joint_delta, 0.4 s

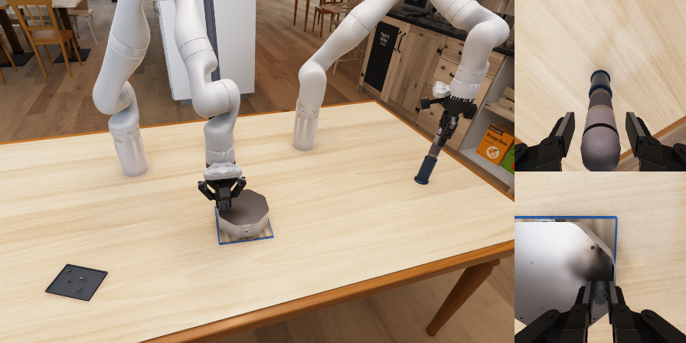R joints 50 33 19 108 -16 41 -27, 404 -71 850, 0 1 -100, -10 -100 -1, 16. L joints -75 36 -48 94 29 64 149, 386 652 943, 0 0 -100, -77 64 0, 56. Camera 1028 -170 1438, -76 24 -61, 28 96 2

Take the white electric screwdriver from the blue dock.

R499499499502499498502485 L504507507513509480492500
